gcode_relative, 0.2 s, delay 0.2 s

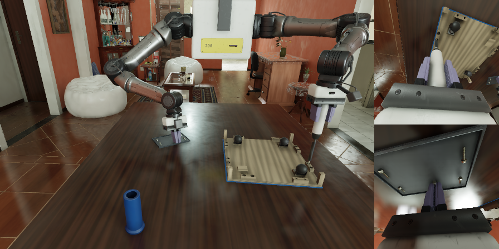R 404 -214 19, 20 11 -97, -46 89 0, 2. L 590 273 201, 3 -1 -100, 0 -100 1, 30. Base. Camera 1295 -159 466, -92 -1 -39, -1 100 1

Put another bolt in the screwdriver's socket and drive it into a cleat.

T1 G91 G1 X0.0 Y0.0 Z0.0 A0.0 B0.0 C0.0 S0.3
T2 G91 G1 X-0.2 Y0.0 Z-1.3 A0.0 B0.0 C0.0 S1.1
